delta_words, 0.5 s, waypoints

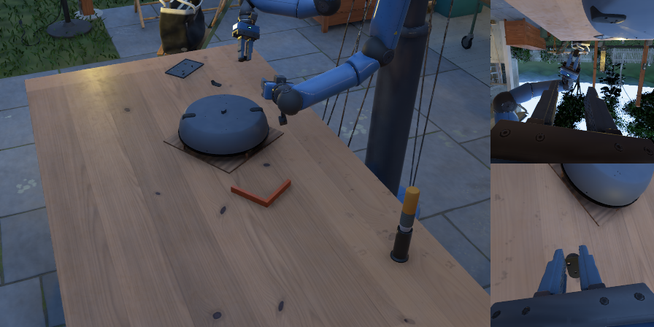R -10 959 2010, -6 74 -67, -87 -37 -32, 22. L 76 891 1669, -21 23 95, -97 -16 -17, 40. Base. Camera 1855, -1 59 81, 100 1 0

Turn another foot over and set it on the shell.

R right 31 up 48 near 132 tipnear 21 ccw 2 tipright 12 close 11 L right 9 up 11 near 4 tipaway 15 ccw 10 tipright 5 B500500500
